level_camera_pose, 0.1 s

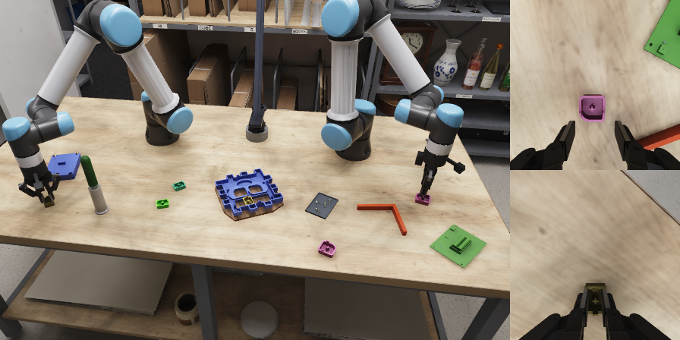R -734 875 1009, 0 100 0, -87 0 -50, 17. L 587 841 1025, -1 100 0, -41 0 -91, 54. Camera 917, 0 60 80, 100 0 0
R316719502500600500413500450017 L647710506499600500459500409054

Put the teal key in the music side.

R316719502500600500413500450000
